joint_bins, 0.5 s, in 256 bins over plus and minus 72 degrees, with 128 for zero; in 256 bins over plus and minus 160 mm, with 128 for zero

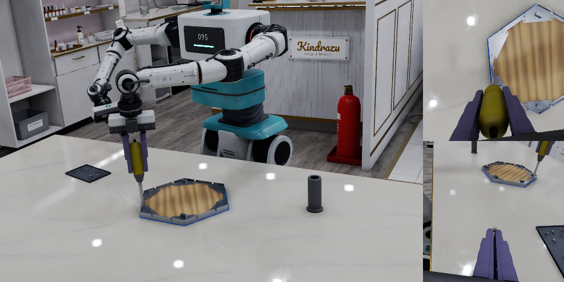R joints 63 83 -102 102 -23 47 -113, 362 -253 83, 15 85 -51, 98 -17 -1, 2. L joints 85 16 -85 48 84 -90 83, 619 168 142, 0 1 -100, -78 63 0, 34. Torso joints 362. Base. Camera 1464 1359 721, -66 -68 -34, -70 71 -7

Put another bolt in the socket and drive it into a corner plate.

127 127 128 126 129 128 126 0 128 127 125 126 130 130 23 48 133 128 128 128
